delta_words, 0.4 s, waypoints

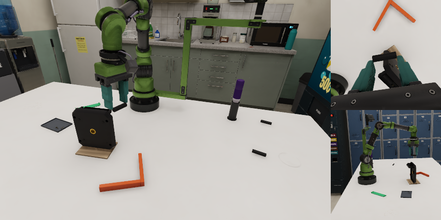R -145 238 503, -4 100 2, -58 -1 -81, 48. Camera 468, 1 47 89, 100 -3 0

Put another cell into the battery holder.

R left 48 up 3 away 44 tipnear 1 cw 26 tipright 1 close 5
